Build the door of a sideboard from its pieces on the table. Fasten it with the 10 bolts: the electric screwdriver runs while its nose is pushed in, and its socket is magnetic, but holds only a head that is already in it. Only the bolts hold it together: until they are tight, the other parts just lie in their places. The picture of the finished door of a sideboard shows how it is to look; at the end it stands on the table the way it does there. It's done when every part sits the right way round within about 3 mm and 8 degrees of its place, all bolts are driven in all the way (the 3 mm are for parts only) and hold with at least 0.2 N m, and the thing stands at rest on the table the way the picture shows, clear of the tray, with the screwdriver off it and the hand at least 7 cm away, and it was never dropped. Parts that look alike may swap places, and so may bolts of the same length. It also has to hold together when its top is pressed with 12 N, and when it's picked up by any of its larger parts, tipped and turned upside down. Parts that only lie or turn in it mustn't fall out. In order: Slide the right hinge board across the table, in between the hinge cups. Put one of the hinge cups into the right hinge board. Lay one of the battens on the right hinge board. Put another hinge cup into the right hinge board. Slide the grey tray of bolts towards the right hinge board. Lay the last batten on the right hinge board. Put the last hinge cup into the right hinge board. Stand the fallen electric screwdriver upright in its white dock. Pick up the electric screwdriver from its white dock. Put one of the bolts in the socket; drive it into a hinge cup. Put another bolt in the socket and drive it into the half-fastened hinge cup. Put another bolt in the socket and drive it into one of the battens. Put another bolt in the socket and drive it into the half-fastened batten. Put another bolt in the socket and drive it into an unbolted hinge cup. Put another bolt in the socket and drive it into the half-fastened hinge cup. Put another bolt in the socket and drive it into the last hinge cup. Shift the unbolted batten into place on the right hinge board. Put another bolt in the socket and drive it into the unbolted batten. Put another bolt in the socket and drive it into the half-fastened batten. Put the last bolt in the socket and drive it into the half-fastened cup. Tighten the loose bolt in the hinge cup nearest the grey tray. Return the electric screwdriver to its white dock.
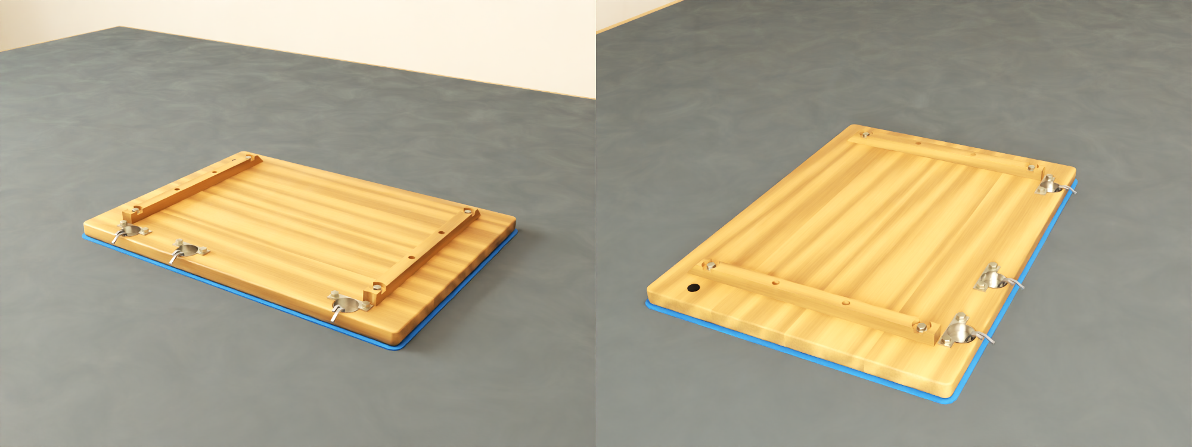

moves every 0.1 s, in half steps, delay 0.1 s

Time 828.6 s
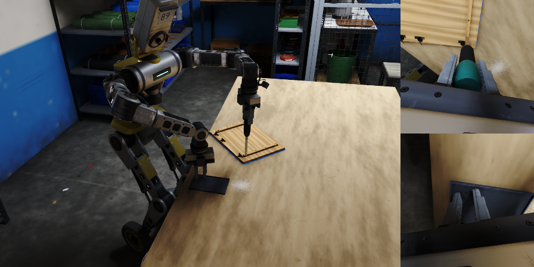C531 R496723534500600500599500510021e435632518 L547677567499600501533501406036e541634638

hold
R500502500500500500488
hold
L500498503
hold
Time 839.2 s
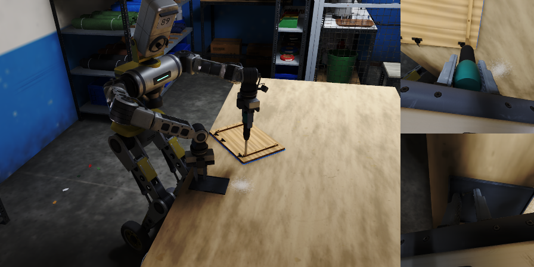C531 R496723532500600500599500510023e433635517 L546682568499600500533500406036e539651635

R500480500500494500500
R500482500500484500500
R501486498500472500500
R501492498500456500500
R502496501500446500500 L500514500
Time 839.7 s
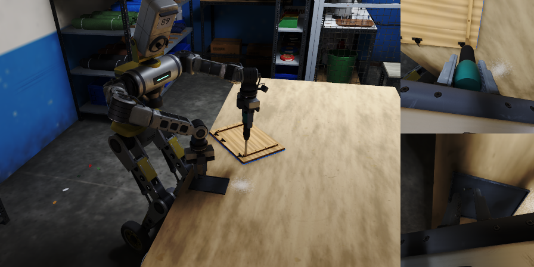C531 R496719532500600499597500522023e432633517 L546682568500600500533500406036e539651635

R502500501502442501500
R503502500502442501500 L500512500
R501502498500442500500
R500500500500440500500e500498500
R502500501500440500500
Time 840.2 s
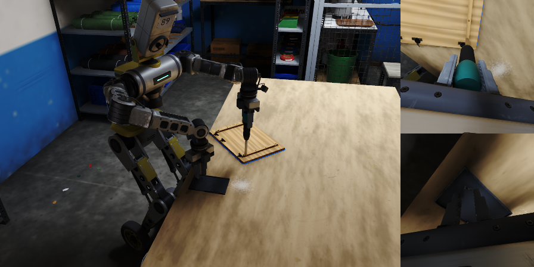C531 R496718532500600500572500569023e431635517 L546682568500600500533500406036e539651635

R503500500500442500500
R502502501500442500500
R503500500500442500500
R501500498500440500500
R501500498500440500500
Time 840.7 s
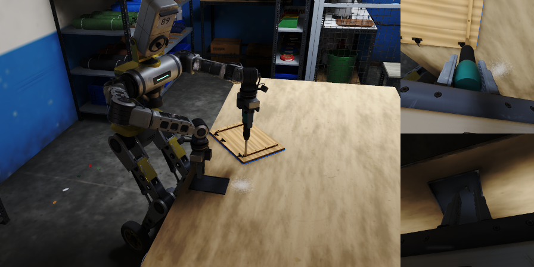C531 R496718532500600500524500597023e431636517 L546682568500600500533500406036e539651635

R502502501500442500500
R502502501500442500507e502498501
R500500500500440500500
R502498501500440500500
R502500501500442500500
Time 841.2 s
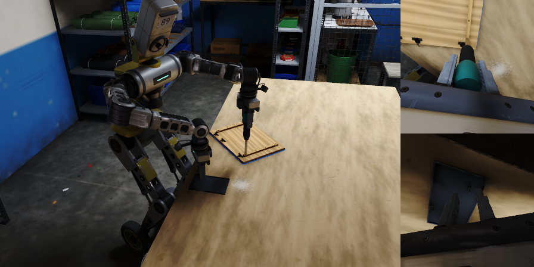C531 R496718532501600500463500593030e431636516 L546682568500600500533500406036e539651635

R500502500500442500500
R501502498502442501500
R501500498502442501500
R503500500500440500500e502496501
R502500501500440500500
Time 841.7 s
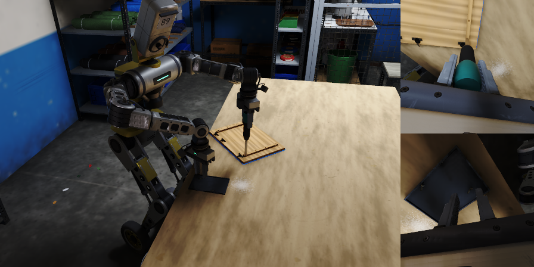C531 R497718532500600500423500564030e431638516 L546682568500600500533500406036e539651635

R502500501500442500500
R502500501500442500500
R502500501500440500500
R501500498500440500500
R501500498500442500500
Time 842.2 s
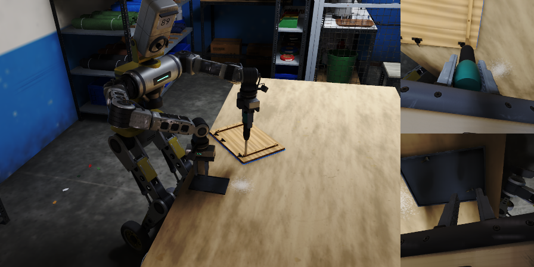C531 R497718533500600500401500512030e431638516 L546682568500600500533500406036e539651635

R501500498500442500500
R500500500500442500500e502498501
R500502500500442500500
R503500500500440500500
R503500500500440500500
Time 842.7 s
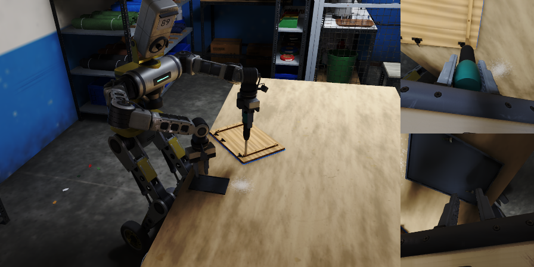C531 R497717533500600500409500458030e431638516 L546682568500600500533500406036e539652635

R503500500500442500500
R500502500500442500500
R500502500500440500500e503498500
R502500501500440500500
R503500500500442500500
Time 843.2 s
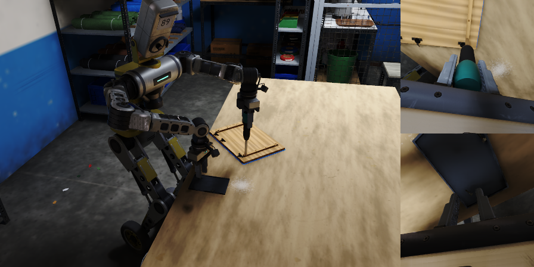C531 R497717533500600500447500415030e431639516 L546682568500600500533500406036e539651635

R501502498499442502500 L500514500
R503500500499444502500
R502500501500446500500
R500500500500458500500
R500502500500474500500
